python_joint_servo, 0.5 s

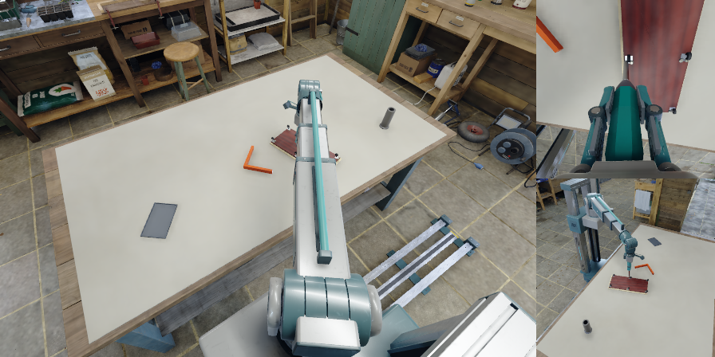R joints 37 86 124 124 1 -87 -52, 615 -417 138, -1 2 -100, 26 -97 -2, 28. Torso joints 680. Base. Camera 17 131 902, 51 -33 -79, -54 -84 0
arm.servo_j([0.640, 1.506, 0.124, 0.124, 0.013, -1.514, -0.904])
arm.gripper.move(0.028)
torso.move(0.680)
base.move(0.000, 0.000, 0.000)

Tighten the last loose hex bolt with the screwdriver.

arm.servo_j([0.641, 1.510, 0.123, 0.123, 0.015, -1.518, -0.901])
arm.gripper.move(0.000)
